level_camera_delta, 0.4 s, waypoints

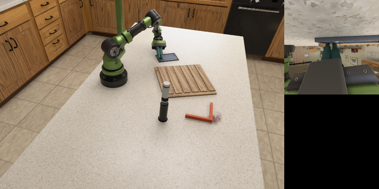R 134 749 1263, 9 53 -84, 97 14 19, 6. Camera 772, 1 66 75, 100 -1 0

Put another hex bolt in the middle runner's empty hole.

R501491499501501500494
